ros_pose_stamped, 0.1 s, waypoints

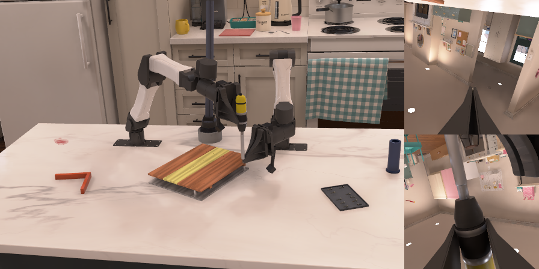R 473 197 1030, 64 75 -17, -76 65 0, 32. L 469 209 889, 70 -71 -9, 71 71 0, 1. Camera 2036 417 1634, -90 -20 -38, -19 98 -6
right_pose: {position: {x: 0.4732, y: 0.1969, z: 1.0302}, orientation: {x: -0.319, y: 0.694, z: 0.270, w: 0.587}}
right_gripper: {position: 0.0318}
left_pose: {position: {x: 0.4693, y: 0.2087, z: 0.8889}, orientation: {x: 0.283, y: 0.681, z: -0.258, w: 0.624}}
left_gripper: {position: 0.0015}

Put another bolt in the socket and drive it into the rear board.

right_pose: {position: {x: 0.4732, y: 0.1969, z: 1.0302}, orientation: {x: -0.314, y: 0.698, z: 0.267, w: 0.586}}
right_gripper: {position: 0.0273}
left_pose: {position: {x: 0.4694, y: 0.2087, z: 0.8889}, orientation: {x: 0.281, y: 0.681, z: -0.257, w: 0.625}}
left_gripper: {position: 0.0081}
